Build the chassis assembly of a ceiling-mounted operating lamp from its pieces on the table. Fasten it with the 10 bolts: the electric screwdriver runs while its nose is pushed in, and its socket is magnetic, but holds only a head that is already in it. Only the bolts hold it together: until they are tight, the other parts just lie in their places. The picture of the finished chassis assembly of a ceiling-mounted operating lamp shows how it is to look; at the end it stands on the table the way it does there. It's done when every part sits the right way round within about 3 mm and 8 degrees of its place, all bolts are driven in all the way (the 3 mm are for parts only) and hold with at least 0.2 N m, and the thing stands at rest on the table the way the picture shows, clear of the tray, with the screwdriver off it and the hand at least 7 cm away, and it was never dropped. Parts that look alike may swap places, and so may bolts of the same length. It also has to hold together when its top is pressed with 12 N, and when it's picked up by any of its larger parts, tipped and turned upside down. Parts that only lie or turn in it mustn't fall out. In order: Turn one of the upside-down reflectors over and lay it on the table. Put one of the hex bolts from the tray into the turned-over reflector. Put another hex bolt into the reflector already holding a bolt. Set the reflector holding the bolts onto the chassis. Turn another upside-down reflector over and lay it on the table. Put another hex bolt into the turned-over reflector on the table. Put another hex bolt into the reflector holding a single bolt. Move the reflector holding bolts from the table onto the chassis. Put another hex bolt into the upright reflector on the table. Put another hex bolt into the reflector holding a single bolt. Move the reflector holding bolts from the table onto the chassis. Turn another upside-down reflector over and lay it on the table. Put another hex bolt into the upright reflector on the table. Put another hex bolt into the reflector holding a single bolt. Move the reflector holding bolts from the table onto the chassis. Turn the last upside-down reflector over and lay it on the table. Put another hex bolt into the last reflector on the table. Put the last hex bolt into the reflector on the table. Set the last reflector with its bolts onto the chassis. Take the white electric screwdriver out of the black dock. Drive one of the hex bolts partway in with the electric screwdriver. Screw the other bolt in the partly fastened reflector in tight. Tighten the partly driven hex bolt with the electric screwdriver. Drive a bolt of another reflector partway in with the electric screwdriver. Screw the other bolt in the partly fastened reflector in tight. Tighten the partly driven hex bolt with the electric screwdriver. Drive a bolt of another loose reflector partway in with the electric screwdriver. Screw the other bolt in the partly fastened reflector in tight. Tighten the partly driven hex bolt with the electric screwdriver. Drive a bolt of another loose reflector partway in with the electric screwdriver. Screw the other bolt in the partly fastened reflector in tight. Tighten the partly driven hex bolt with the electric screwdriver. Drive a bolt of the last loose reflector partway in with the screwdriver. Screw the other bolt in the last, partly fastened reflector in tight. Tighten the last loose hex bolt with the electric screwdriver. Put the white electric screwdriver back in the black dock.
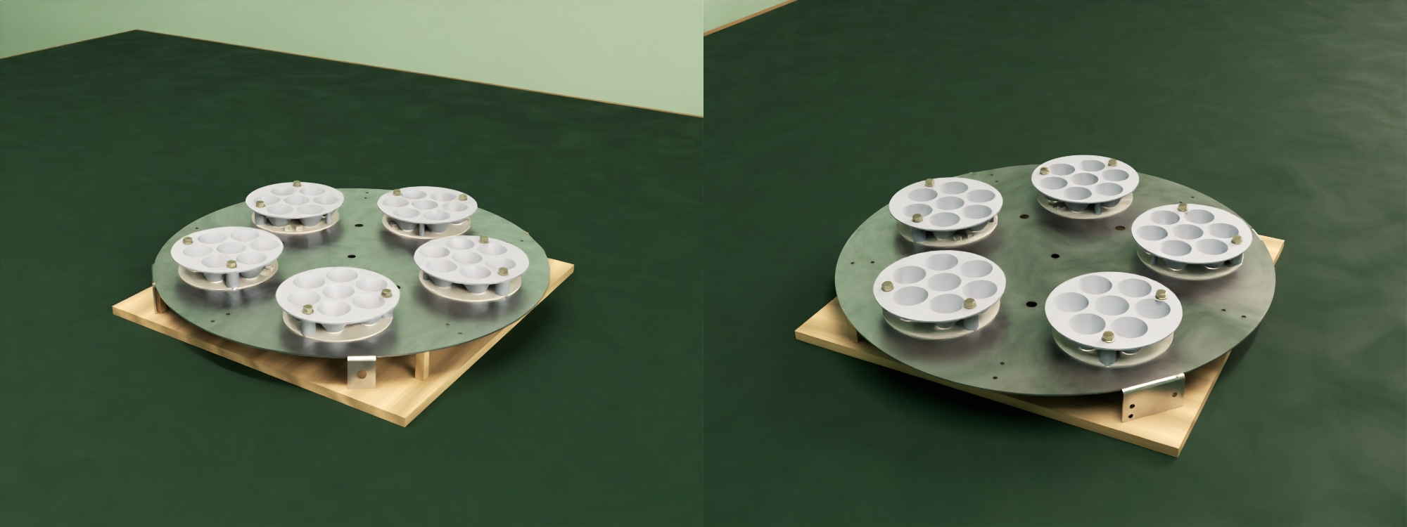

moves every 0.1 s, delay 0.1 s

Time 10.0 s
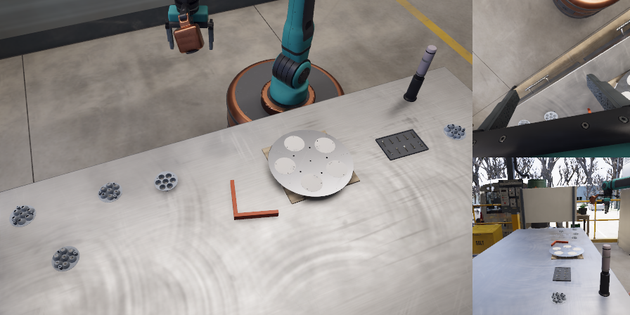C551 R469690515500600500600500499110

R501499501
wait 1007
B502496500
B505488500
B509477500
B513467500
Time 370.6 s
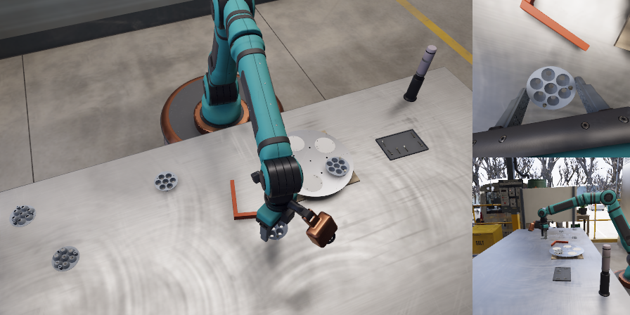C551 R532741390500600499570500571074

R528494541499521500500
R527494541500521500500
R527495542500522500500
R527495541500522500500
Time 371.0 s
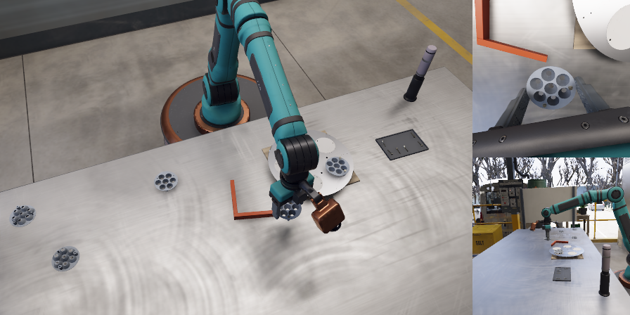C551 R542740404500600499587500550074

R528495541500522500500
R528495540500521500500
R527495540500522500500
R527496540500521500500
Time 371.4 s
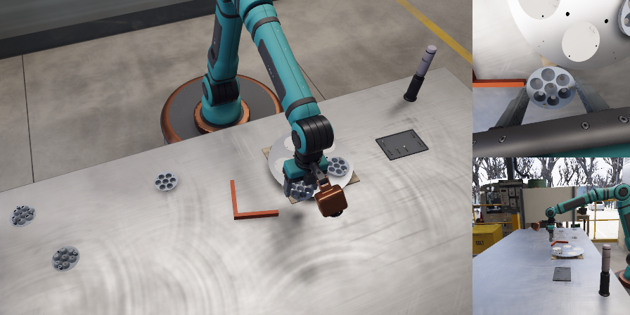C551 R552739418500600498597501525074

R524502535500519499500
R520512528500515499500
R512520518501510500500
R506523509
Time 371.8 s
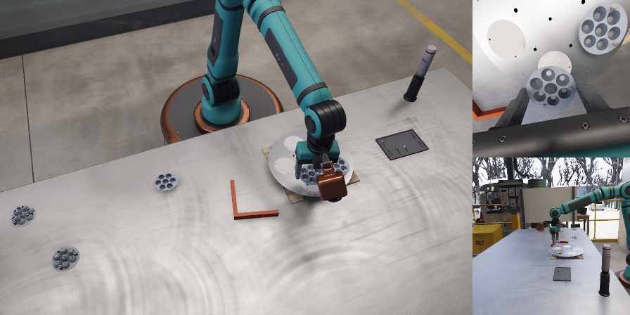C551 R560741430500600498600500502074

R501518504
R500510502
R499503501
hold
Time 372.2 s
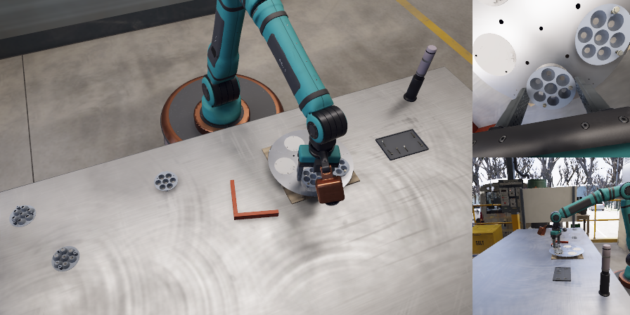C551 R562747431500600499600500500074

R499500500
hold
hold
hold
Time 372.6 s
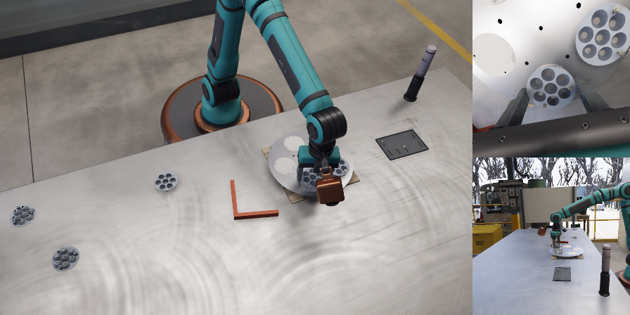C551 R562748431500600499600500500074

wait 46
R499499501
R499501502501500502500
hold
R499501501
R499500501
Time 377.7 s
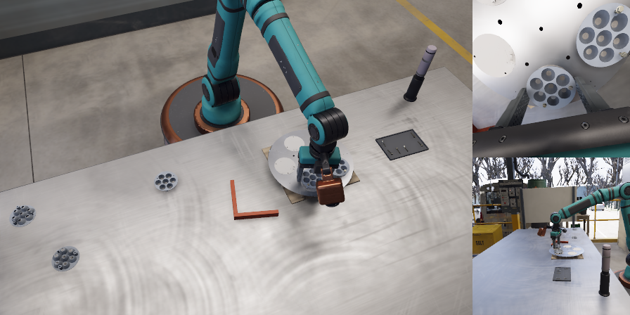C551 R562748432498600500600502500074

R499501501
R499502501
R499502501
R499503501
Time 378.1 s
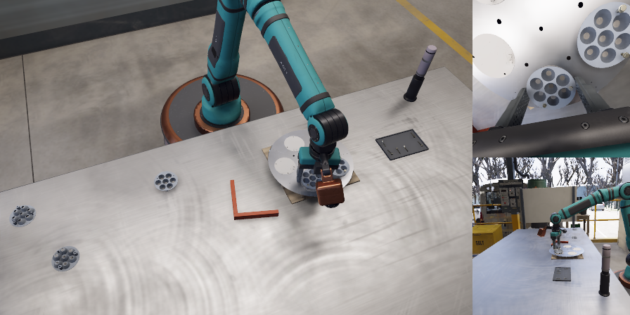C551 R561749432498600500600502500074

R499503501
hold
hold
hold
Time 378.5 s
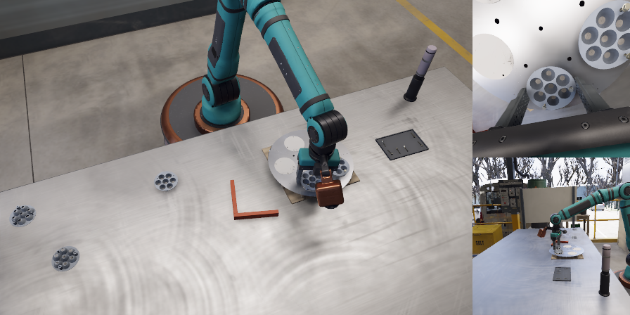C551 R561750432498600500600502500074

hold
hold
hold
hold
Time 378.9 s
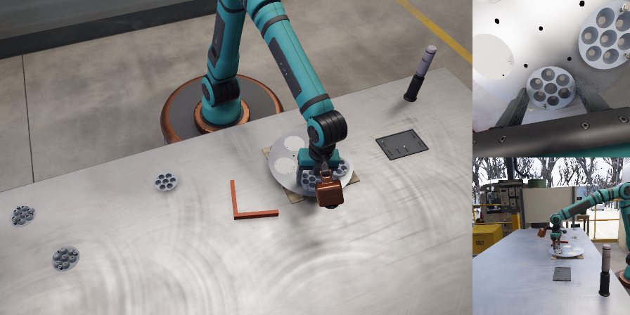C551 R561750432498600500600502500074

hold
hold
hold
hold
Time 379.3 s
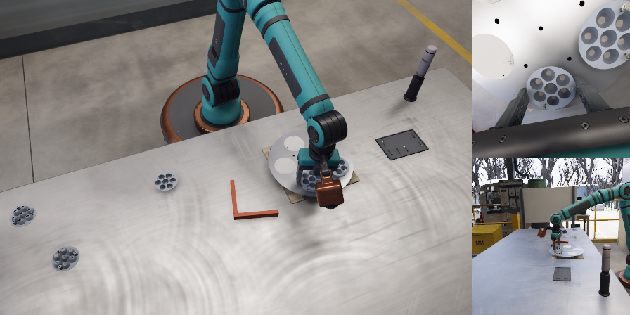C551 R561750432498600500600502500074

hold
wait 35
R499499501500500500514
R499499501500500500510
hold
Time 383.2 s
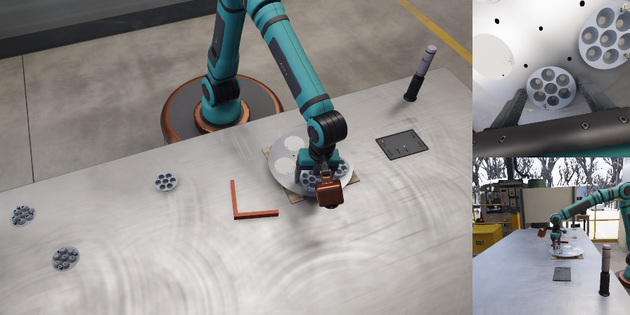C551 R561751432498600500600502500084

hold
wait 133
R499493501
R500485501500500500503
R502474503
